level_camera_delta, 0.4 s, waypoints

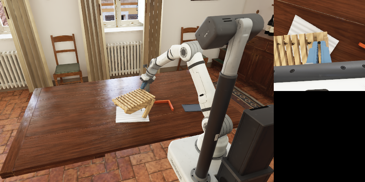R 42 691 1234, -40 91 10, 75 26 61, 6. Base. Camera 874, 0 50 86, 100 0 0

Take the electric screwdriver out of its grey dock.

R500500500500500500515 B500500500
